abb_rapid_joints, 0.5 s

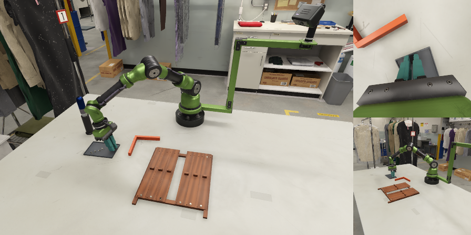R joints 27 51 -31 82 15 80 5, 349 -315 22, 4 25 -97, 99 -13 1, 11. Camera 987 174 691, -80 -21 -56, -24 97 -2
MoveAbsJ [27.4,51.1,-31.1,82.4,15.1,79.8,4.5], vmax, fine, tool0;
g_MoveTo 11.0;

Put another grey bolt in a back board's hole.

MoveAbsJ [27.5,51.7,-30.9,82.5,15.7,79.0,4.6], vmax, fine, tool0;
g_MoveTo 0.0;
